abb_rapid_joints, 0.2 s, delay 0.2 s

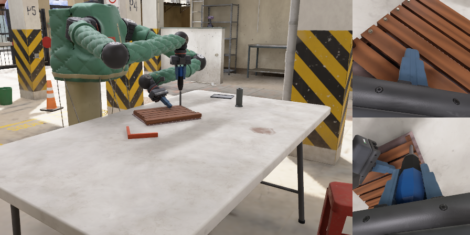R joints 77 36 -81 121 -99 97 -46, 617 -39 196, 0 0 -100, 76 65 0, 31. L joints 67 19 -106 123 4 -93 -81, 590 -128 47, 81 -16 -57, -19 -98 0, 0. Torso joints 667. Base. Camera 1387 -1719 470, -41 87 -27, 90 43 0
T_ROB_R: MoveAbsJ [76.7,35.7,-80.7,121.1,-98.8,96.9,-46.1], vmax, fine, tool0;
T_ROB_R: g_MoveTo 31.2;
T_ROB_L: MoveAbsJ [66.8,18.9,-105.7,123.3,3.9,-93.3,-80.7], vmax, fine, tool0;
T_ROB_L: g_MoveTo 0.0;
Set_torso [667.1];
Set_base [0.0,0.0,0.0];

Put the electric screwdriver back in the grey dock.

T_ROB_R: MoveAbsJ [77.3,35.7,-80.1,121.1,-97.8,97.3,-46.1], vmax, fine, tool0;
T_ROB_R: g_MoveTo 0.0;
T_ROB_L: MoveAbsJ [66.5,18.8,-105.9,123.0,3.6,-93.1,-80.5], vmax, fine, tool0;
Set_base [0.0,0.1,0.0];
